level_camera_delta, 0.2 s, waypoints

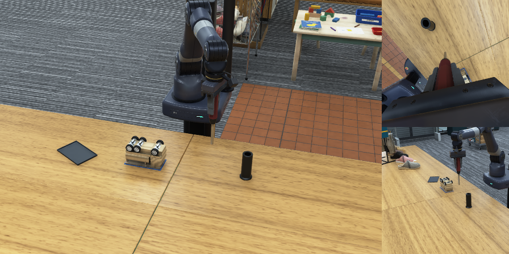R 87 837 1478, -1 100 1, -48 0 -88, 29. Base. Camera 1120, 0 53 85, 100 -1 0

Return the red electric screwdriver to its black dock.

R554496491500500500471 B500500500
